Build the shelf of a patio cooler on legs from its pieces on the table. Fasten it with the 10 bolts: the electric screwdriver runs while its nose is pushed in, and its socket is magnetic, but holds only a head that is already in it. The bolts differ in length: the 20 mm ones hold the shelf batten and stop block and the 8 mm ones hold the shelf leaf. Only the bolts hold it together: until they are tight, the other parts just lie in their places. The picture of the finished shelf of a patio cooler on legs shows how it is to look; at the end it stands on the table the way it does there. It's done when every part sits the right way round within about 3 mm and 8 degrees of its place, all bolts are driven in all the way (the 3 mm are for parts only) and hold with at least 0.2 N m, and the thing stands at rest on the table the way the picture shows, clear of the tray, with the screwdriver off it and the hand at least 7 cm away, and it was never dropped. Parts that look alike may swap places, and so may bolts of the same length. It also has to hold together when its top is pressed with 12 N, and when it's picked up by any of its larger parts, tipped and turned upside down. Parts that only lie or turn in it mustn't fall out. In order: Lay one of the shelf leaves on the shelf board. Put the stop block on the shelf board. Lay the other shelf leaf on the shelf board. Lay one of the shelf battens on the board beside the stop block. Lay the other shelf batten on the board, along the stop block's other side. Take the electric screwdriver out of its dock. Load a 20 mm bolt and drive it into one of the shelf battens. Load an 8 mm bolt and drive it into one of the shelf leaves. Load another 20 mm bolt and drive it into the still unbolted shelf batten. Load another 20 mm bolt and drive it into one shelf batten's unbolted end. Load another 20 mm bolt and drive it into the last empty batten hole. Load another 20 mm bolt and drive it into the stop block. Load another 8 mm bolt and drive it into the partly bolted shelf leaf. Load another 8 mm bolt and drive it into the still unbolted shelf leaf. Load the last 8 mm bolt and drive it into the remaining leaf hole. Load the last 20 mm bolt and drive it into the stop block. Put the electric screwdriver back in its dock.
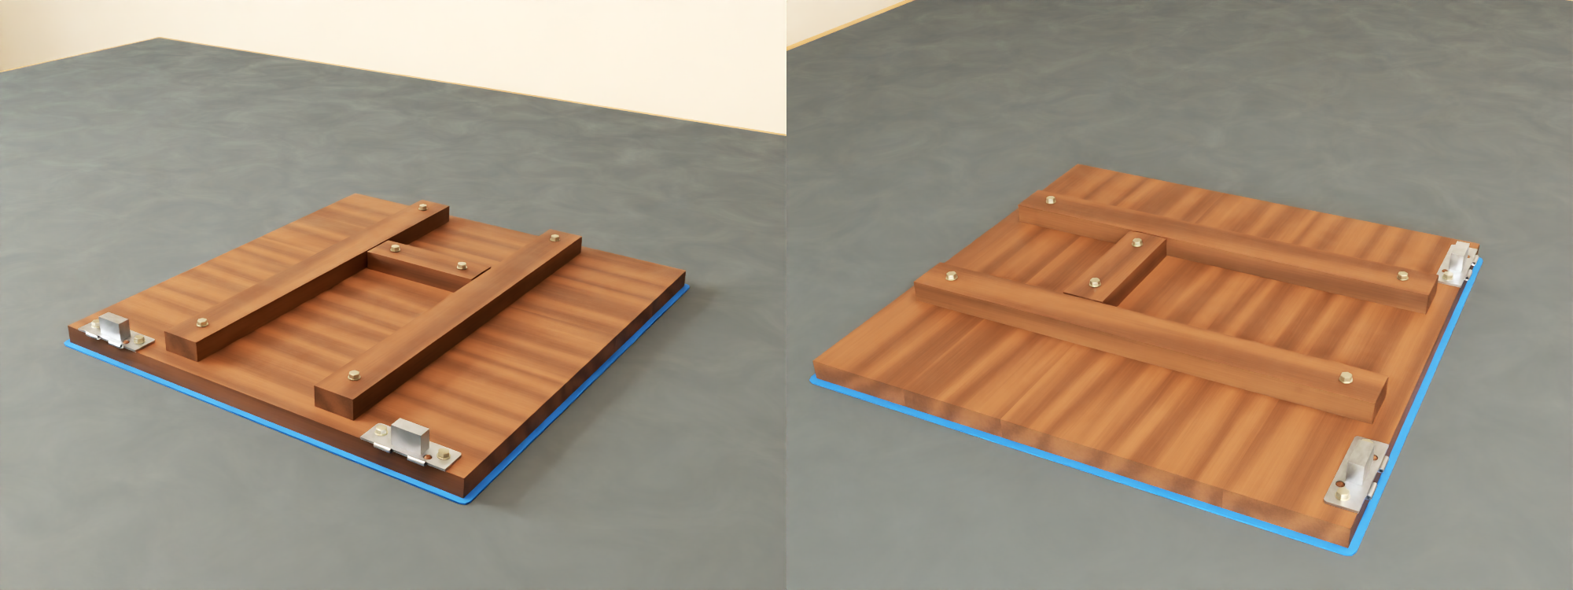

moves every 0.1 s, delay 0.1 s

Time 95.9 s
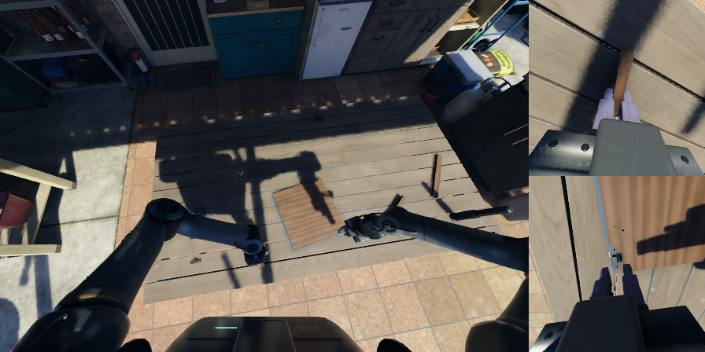C568 R591716266496600507460492591021e635588241 L491730243503600501412503452013e424625270 E500569

R459488509507476516500e501496500 L522474520497502483500
R455487508506474518500 L531484529496504476500
R453486507505473520500e498504503 L538490535495504471500
R453486505503474520500 L541492537495504469500
